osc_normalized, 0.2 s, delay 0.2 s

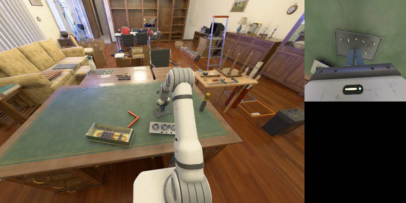R 635 -33 34, -10 5 -99, 50 -86 -9, 6. Base. Camera 7 140 709, 74 -9 -66, -12 -99 0

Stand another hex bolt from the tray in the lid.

[-0.052, 0.052, 0.005, 0.253, 0.040, 0.285, 0.93, 0.000, 0.000, 0.000]
